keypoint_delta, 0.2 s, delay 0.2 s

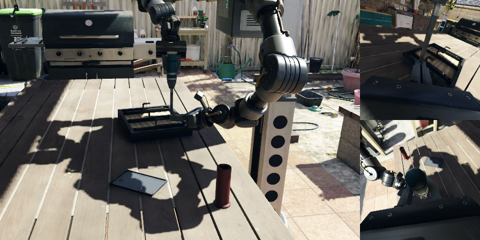R -25 255 1220, 5 64 -77, -100 0 -6, 36. L -15 433 1215, -83 21 51, 53 0 85, 2. Base. Camera 543, 1 34 94, 100 -2 0

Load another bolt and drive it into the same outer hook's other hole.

R500506501490500498509500500 L500509499501480508496480500 B500500500
